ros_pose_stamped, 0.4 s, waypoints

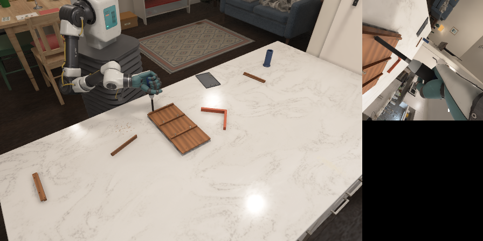R 558 -211 184, 99 0 -11, -1 100 -8, 0, tips 35 61 104, 20 35 71, 5 35 71, -9 31 66, -23 35 55. Base. Camera 1131 -943 832, -40 62 -67, 85 53 -1
pose: {position: {x: 0.5581, y: -0.2114, z: 0.1844}, orientation: {x: -0.028, y: 0.744, z: -0.026, w: 0.667}}
gripper: {position: 0.0000}
thumb: {thumb_x: 0.0354, thumb_y: 0.0614, thumb_z: 0.1038}
index: {index_x: 0.0197, index_y: 0.0352, index_z: 0.0713}
middle: {middle_x: 0.0054, middle_y: 0.0345, middle_z: 0.0706}
ring: {ring_x: -0.0088, ring_y: 0.0311, ring_z: 0.0662}
little: {little_x: -0.0234, little_y: 0.0352, little_z: 0.0554}
base: {forward: 0.0000, left: 0.0000, turn_left: 0.000}

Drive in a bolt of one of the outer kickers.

pose: {position: {x: 0.5583, y: -0.2115, z: 0.1799}, orientation: {x: -0.027, y: 0.742, z: -0.026, w: 0.670}}
thumb: {thumb_x: 0.0347, thumb_y: 0.0645, thumb_z: 0.1027}
index: {index_x: 0.0205, index_y: 0.0442, index_z: 0.0573}
middle: {middle_x: 0.0048, middle_y: 0.0428, middle_z: 0.0561}
ring: {ring_x: -0.0101, ring_y: 0.0399, ring_z: 0.0500}
little: {little_x: -0.0154, little_y: 0.0482, little_z: 0.0553}
base: {forward: 0.0000, left: -0.0001, turn_left: 0.000}
